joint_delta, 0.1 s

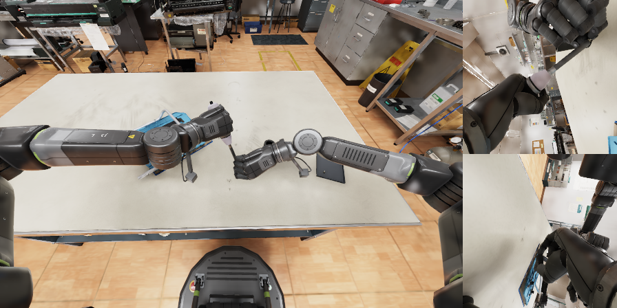R joints 78 49 -85 112 121 -38 -123, 431 -15 823, 49 63 -60, -79 61 0, 0, tips 18 41 106, 19 53 108, 7 44 65, -10 43 58, -22 41 53. L joints 98 45 -101 128 2 -44 26, 533 36 931, 90 -3 -43, -7 97 -21, 0, tips 36 -63 103, 20 -36 70, 5 -34 70, -9 -31 65, -22 -29 64. Torso joints 189. Base. Camera 150 1 1263, 60 1 -80, 1 -100 0

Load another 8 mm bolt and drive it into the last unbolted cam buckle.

R501500500500500500501500t503521485i504480484m500500498r500500499l501500499 L494500499479520537506500t498498499i502490484m500488489r499487489l499489484 B500500500
